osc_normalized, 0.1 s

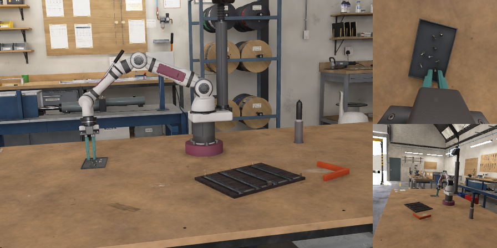R 6 -498 16, 17 1 -99, 8 -100 0, 12. Camera 1698 -378 447, -97 17 -18, 18 98 -3

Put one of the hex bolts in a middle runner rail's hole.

[0.000, 0.000, -0.003, 0.000, 0.000, 0.000, 0.99]
